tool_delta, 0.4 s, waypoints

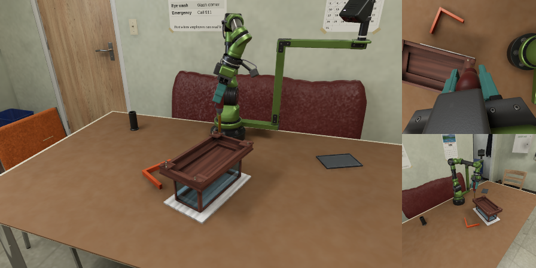R 52 326 985, -34 94 7, 22 1 97, 39. Camera 625, -1 43 90, 100 3 0

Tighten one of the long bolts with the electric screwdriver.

R500500506500500500490
